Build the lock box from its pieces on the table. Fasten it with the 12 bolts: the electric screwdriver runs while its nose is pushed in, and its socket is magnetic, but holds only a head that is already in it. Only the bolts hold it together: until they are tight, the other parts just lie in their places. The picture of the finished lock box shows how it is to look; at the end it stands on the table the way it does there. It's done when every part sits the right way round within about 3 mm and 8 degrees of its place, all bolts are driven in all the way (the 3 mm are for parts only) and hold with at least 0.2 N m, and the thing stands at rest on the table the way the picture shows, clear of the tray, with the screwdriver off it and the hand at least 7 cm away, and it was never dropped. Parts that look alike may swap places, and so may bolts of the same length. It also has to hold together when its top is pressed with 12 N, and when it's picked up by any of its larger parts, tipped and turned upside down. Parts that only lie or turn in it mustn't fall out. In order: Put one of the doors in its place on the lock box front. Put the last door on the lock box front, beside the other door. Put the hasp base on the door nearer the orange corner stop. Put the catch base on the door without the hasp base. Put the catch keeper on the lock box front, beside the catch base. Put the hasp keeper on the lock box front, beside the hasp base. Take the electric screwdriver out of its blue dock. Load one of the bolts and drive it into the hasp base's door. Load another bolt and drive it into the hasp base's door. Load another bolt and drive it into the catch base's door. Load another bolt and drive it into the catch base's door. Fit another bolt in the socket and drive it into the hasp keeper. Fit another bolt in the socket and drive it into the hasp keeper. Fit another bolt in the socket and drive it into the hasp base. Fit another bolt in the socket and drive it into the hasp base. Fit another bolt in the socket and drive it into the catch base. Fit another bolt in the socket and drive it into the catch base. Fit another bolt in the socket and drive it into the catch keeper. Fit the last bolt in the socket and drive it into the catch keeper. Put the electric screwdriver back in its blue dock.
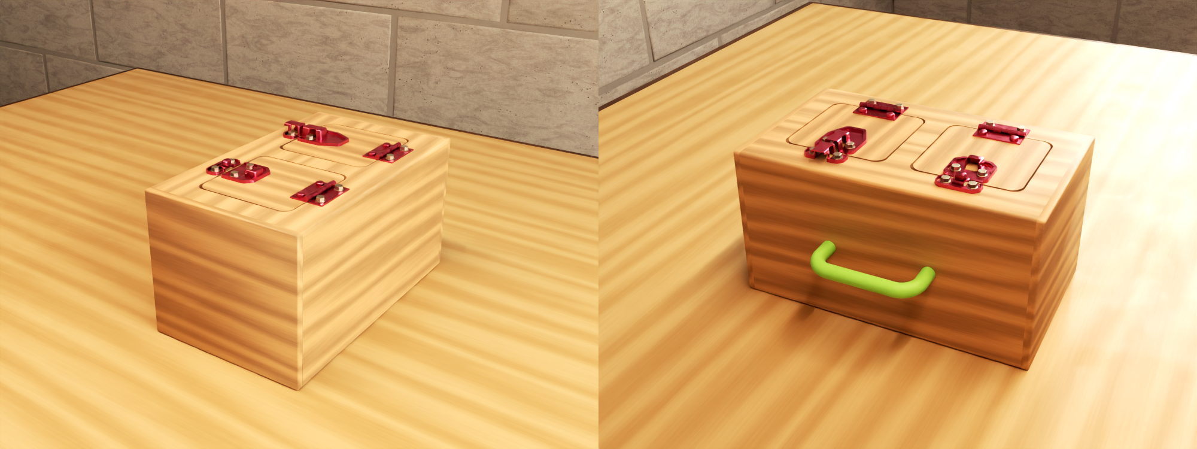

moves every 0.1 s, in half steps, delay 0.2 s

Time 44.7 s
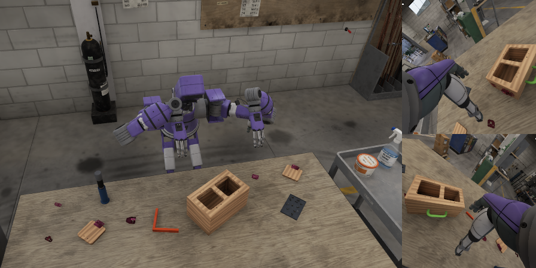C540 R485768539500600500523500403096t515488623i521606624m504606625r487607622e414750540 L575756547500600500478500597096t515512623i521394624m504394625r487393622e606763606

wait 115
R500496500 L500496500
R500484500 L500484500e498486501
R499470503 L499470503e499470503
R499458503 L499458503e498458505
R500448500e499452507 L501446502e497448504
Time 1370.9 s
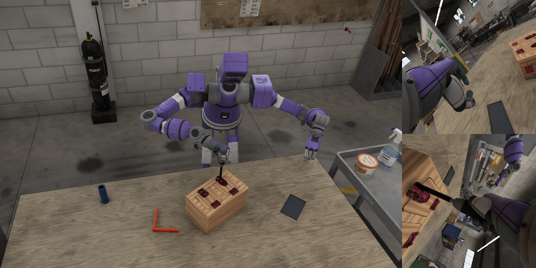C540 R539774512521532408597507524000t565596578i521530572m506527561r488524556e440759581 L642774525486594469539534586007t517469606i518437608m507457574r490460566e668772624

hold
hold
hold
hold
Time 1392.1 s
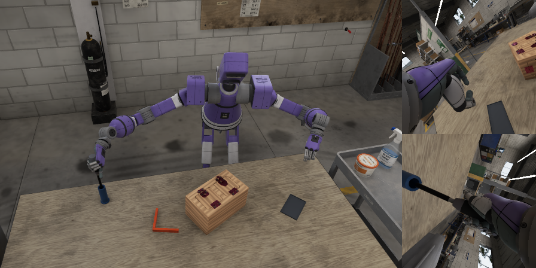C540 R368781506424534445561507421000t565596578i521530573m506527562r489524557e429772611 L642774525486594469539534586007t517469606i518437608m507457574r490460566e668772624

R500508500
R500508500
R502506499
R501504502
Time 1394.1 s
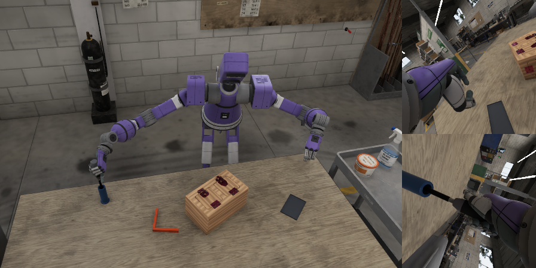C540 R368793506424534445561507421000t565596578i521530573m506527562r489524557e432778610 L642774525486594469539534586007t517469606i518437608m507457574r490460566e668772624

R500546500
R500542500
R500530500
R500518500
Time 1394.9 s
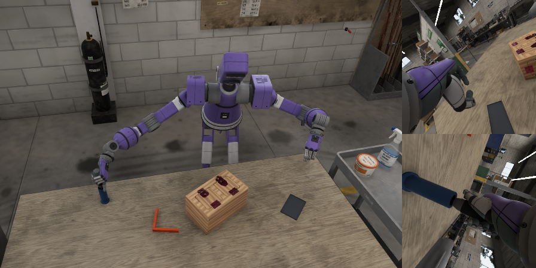C540 R368807506424534445561507421000t565596578i521530573m506527562r489524557e436783607 L642774525486594469539534586007t517469606i518437608m507457574r490460566e668772624

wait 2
R500500500
R500502500
R500506500
R500508500
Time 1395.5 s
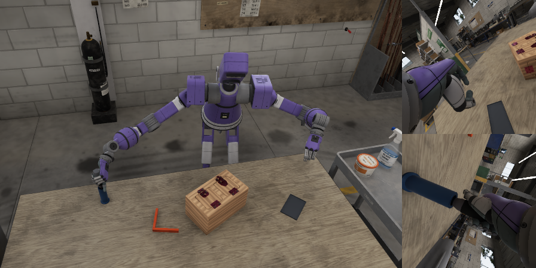C540 R368807506424534445561507421000t565596578i521530573m506527562r489524557e436783607 L642774525486594469539534586007t517469606i518437608m507457574r490460566e668772624

R500510500
R500510500
R500510500
R500512500
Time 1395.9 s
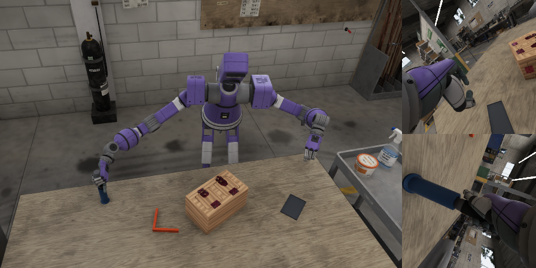C540 R368809506424534445561507421000t565596578i521530573m506527562r489524557e437784606 L642774525486594469539534586007t517469606i518437608m507457574r490460566e668772624

R500500500
hold
R498496501
hold
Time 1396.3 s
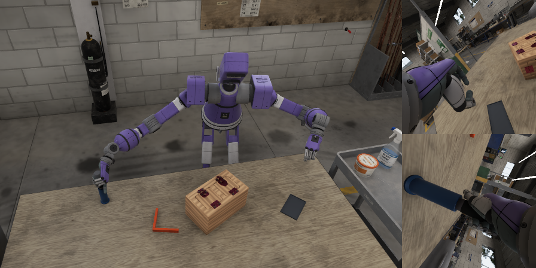C540 R368810506424534445560507421000t565596578i521530573m506527562r489524557e437784606 L642774525486594469539534586007t517469606i518437608m507457574r490460566e668772624

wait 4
Ri500501500m499502501r500502501
R499500503i500514517m499511523r501510523
Ri502537528m499534542r500531541
Ri502545527m499551541r498551542
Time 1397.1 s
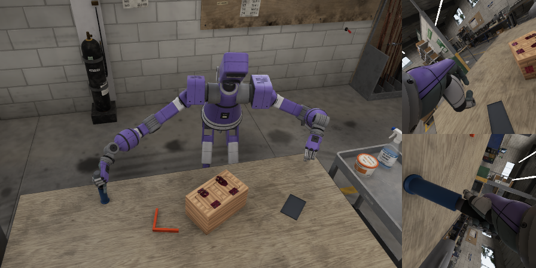C540 R368810506424534445560507421000t565596578i521531574m506527563r489524559e437784606 L642774525486594469539534586007t517469606i518437608m507457574r490460566e668772624

R499500498498500501500i503538515m500547527r497549525
Rt499500502i501518505r498529509
Ri500508501m500512503
Ri500502500r500501501
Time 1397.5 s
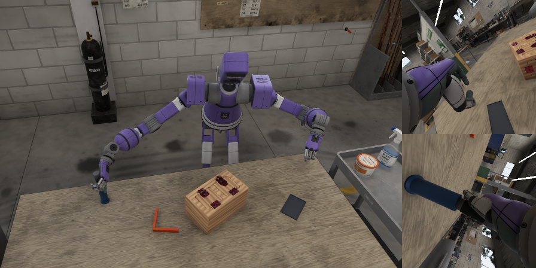C540 R368810506424533445560507421000t565596579i523577604m505578610r487575605e437785607 L642774525486594469539534586007t517469606i518437608m507457574r490460566e668772624

Rm500501500
Rt497501501r500499500
R496498497500500500500
hold
hold
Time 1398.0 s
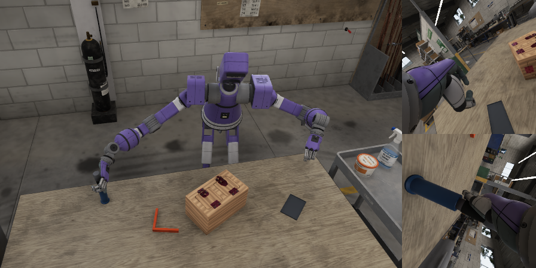C540 R368810506424533444561507421000t566595580i523580605m505584611r487578606e437785606 L642774525486594469539534586007t517469606i518437608m507457574r490460566e668772624

hold
Rt497501501
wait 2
Rt497500501
R497498499
R498498501
R500494504t498500500
R501488506
R502476508
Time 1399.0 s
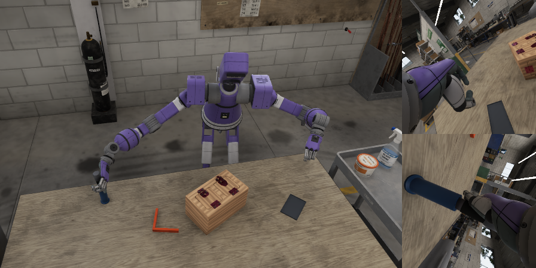C540 R368810506424533444561507421000t563596580i523580605m505584611r487578606e437785607 L642774525486594469539534586007t517469606i518437608m507457574r490460566e668772624

R502462508
R503450505
R502438504t501500500
R501430502502500499500t502500500
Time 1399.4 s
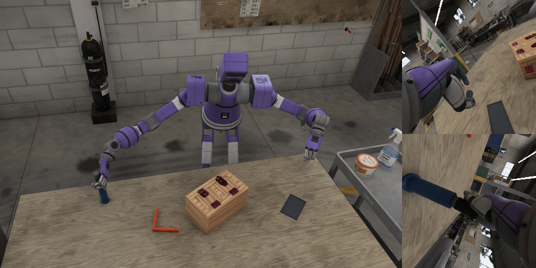C540 R369803508424533445560507421000t562596580i523580605m505584611r487578606e434782612 L642774525486594469539534586007t517469606i518437608m507457574r490460566e668772624

R501428502t502500500
R500428500
R499426498
R501432497
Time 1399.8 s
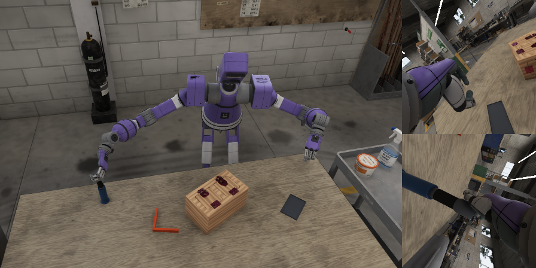C540 R369788508424534445560507421000t564596580i523580605m505584611r487578606e430775614 L642774525486594469539534586007t517469606i518437608m507457574r490460566e668772624

R502442499
R500458500
R500468500
R500484500
